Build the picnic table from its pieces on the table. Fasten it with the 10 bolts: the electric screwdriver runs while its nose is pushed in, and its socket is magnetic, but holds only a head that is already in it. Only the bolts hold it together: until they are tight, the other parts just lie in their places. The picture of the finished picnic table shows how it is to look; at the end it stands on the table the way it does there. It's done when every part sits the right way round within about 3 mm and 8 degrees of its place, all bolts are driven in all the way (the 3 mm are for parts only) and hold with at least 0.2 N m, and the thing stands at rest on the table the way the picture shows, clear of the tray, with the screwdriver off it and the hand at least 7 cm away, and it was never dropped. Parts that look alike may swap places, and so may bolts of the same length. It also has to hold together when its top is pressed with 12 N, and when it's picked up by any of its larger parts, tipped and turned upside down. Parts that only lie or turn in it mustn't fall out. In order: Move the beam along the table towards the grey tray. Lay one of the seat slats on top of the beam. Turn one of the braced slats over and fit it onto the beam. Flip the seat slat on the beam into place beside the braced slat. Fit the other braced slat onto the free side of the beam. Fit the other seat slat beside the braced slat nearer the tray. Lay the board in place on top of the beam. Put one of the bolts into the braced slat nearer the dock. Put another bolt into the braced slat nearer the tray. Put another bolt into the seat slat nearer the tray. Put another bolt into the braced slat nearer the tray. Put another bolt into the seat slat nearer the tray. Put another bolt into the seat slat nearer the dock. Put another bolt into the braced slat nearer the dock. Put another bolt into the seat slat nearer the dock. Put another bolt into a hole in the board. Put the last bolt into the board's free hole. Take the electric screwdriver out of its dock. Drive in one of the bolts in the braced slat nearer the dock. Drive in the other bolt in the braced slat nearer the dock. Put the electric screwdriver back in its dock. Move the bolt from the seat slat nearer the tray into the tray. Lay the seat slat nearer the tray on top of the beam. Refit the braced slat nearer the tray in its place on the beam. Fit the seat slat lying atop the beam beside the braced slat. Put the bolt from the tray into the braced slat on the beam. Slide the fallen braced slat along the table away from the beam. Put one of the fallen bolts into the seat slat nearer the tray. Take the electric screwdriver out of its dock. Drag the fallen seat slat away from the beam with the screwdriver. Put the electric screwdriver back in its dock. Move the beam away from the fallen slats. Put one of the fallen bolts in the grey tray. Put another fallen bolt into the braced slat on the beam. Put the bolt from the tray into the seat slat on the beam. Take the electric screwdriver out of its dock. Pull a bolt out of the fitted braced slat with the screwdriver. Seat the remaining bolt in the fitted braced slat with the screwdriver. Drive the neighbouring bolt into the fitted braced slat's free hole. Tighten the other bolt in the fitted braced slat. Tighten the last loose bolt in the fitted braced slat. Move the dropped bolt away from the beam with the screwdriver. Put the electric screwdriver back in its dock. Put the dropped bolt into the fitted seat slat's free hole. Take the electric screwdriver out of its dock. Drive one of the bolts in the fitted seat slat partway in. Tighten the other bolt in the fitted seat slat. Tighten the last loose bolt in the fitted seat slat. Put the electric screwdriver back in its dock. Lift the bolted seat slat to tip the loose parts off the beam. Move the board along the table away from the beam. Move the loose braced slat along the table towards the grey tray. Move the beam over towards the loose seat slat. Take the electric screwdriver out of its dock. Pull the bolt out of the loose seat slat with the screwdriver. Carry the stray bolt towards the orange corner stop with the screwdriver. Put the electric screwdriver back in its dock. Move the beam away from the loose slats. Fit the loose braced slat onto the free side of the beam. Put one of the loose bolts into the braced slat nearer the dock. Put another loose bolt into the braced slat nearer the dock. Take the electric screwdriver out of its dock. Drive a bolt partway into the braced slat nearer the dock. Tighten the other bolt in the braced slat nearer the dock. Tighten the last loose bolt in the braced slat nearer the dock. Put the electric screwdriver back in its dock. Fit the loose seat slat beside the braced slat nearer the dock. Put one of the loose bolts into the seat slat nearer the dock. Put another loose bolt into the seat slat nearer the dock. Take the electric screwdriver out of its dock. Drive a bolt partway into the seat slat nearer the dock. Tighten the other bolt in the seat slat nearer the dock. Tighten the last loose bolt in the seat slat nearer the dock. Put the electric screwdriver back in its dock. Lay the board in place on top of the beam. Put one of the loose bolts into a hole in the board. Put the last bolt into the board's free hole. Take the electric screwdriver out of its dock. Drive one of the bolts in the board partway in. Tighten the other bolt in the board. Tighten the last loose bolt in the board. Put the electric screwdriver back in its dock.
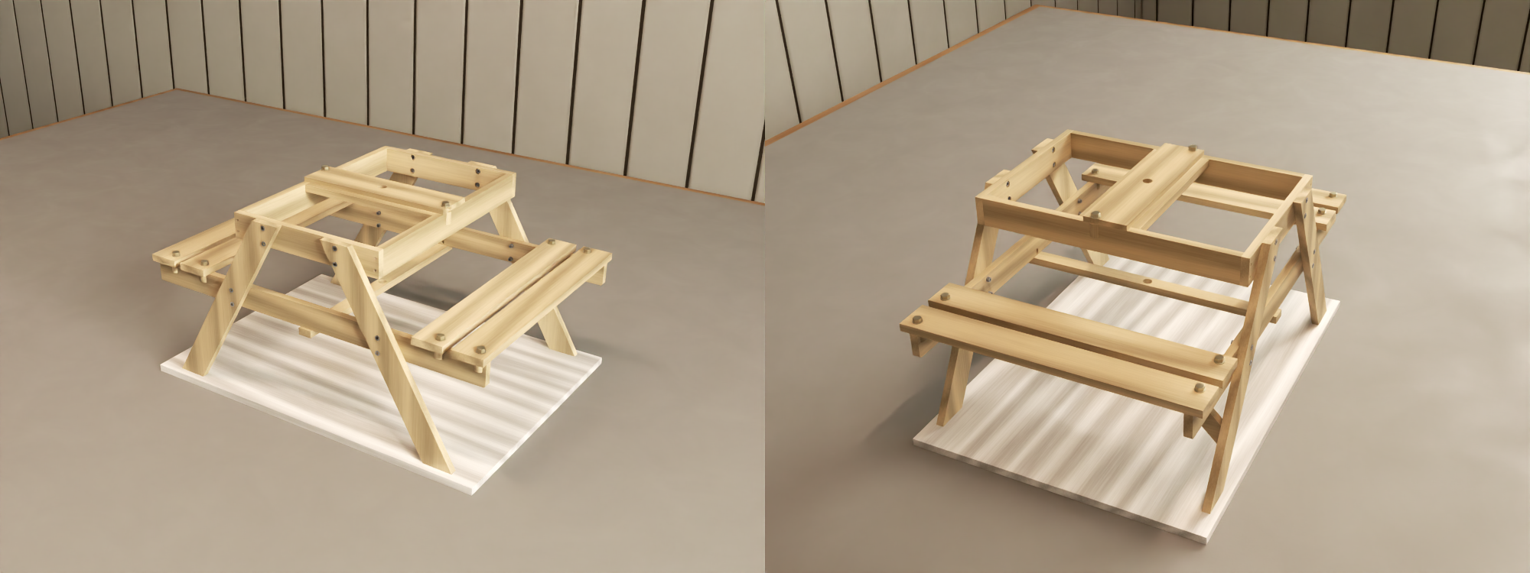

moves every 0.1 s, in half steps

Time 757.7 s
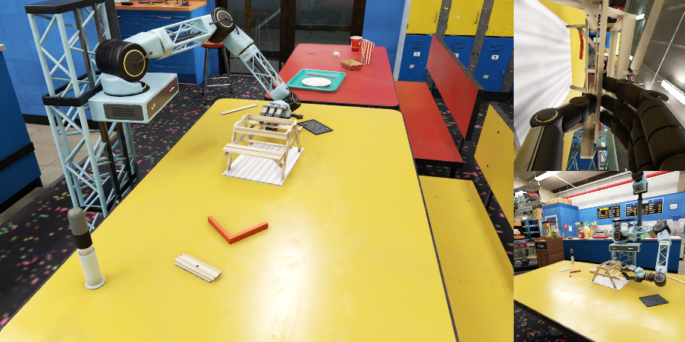C530 R510652624464495407502400504003t500484676i530511678m500511678r470511678e457571702

Rt500499500i500501500m500501500r500501500
Rt500499500i500501500m500501500r500501500
Rt500496500i500504500m500504500r500504500
Rt500492500i500507500m500508500r500508500
Rt500494500i500507500
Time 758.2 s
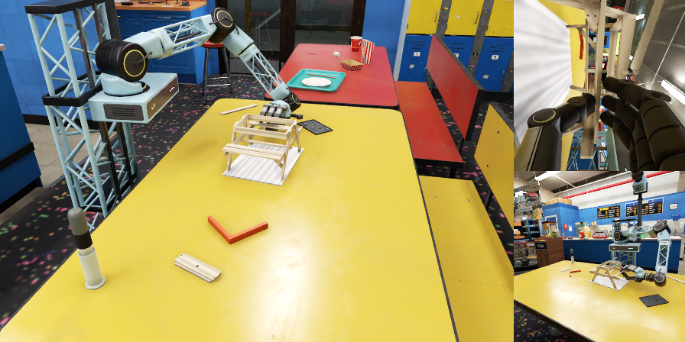C530 R510652624464495407502400504011t500481676i530515678m500515678r470515678e457571702

hold
Rt500500499
Rt500501500
R499500502
R502500508
R505500516
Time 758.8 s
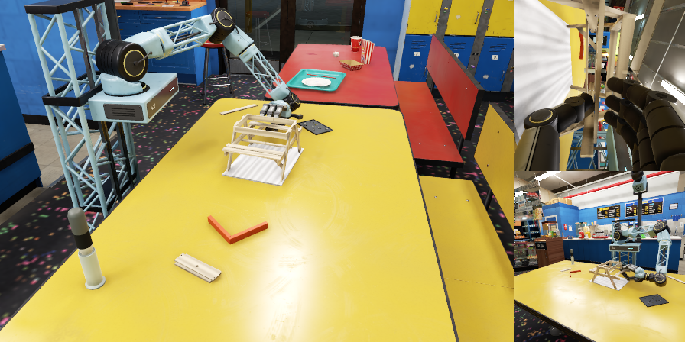C530 R511652625464496407502400504018t500478676i530520678m500520678r470519678e457571702

R510500528e504500497
R514494537
R518482539
R516468538
R513450534
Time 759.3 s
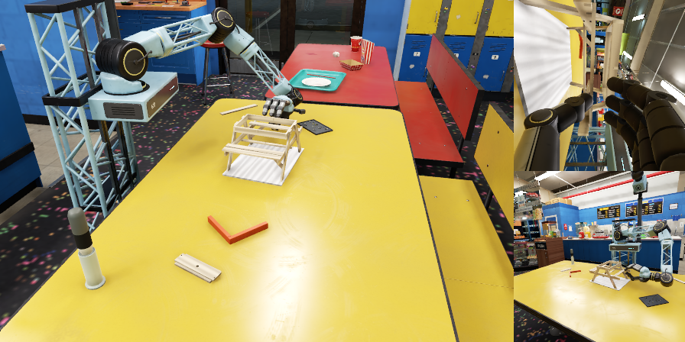C530 R514649634464496407502400504018t500478676i530520678m500520678r470519678e457570702

R510444528
R508454520500500500500
R505472512
R502488505
hold
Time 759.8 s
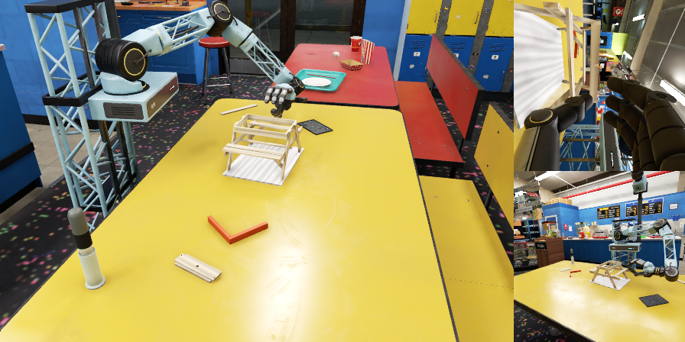C530 R516639639465496407501400504018t500478676i530520678m500520678r470519678e455564703

hold
hold
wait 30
Rt500498501i500503501m500502501r500503501
Rt500484505i500521505m500516504r500517504
Rt500459507i500555504m500541506r500550504
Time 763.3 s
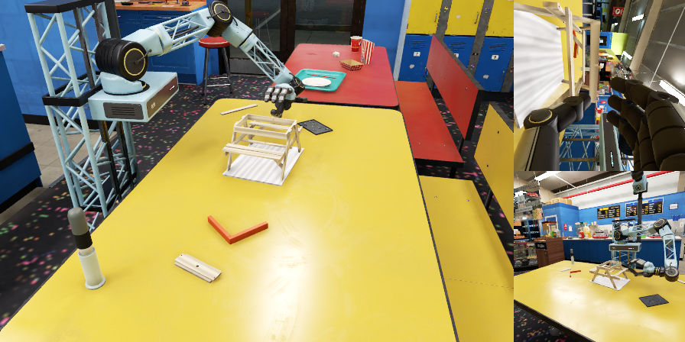C530 R516639640464496407502400504034t500471679i530531682m500528681r470529681e455564703

Rt500442502i500584489m500557501r500580492
Rt500445496i500574481m500555495r500587474
Rt500464493
Rt500481494i500519489
Rt500489496i500513489
